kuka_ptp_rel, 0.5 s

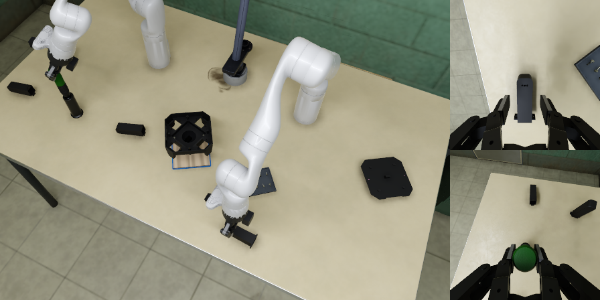R joints -12 15 -16 113 42 57 71, 441 -474 996, 9 -50 -86, -99 -17 0, 31. L joints 1 47 -9 81 9 52 82, 612 278 834, 0 1 -100, -100 6 0, 50. Camera 1017 433 1987, -47 -22 -85, -43 90 1

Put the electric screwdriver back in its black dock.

R: PTP_REL {A1 0.39, A2 1.25, A3 0.40, A4 1.24, A5 1.38, A6 -1.76, A7 -2.08}
R: GRIP(0.0)
